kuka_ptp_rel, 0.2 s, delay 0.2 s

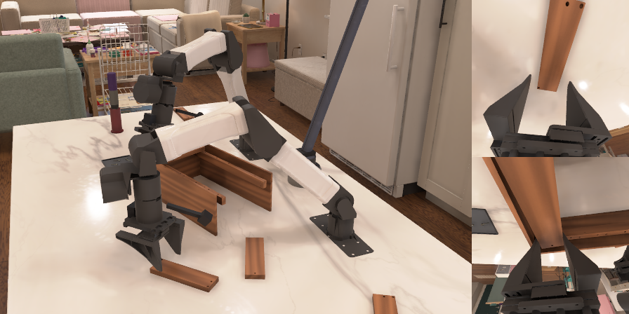R joints 33 24 75 65 92 8, 399 -79 880, 25 12 -96, -42 91 0, 42. L joints 4 47 57 76 90 -45, 496 301 798, 0 0 -100, 75 66 0, 68. Camera 699 1231 1443, -33 -86 -40, -93 36 0

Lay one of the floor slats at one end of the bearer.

R: GRIP(32.5)
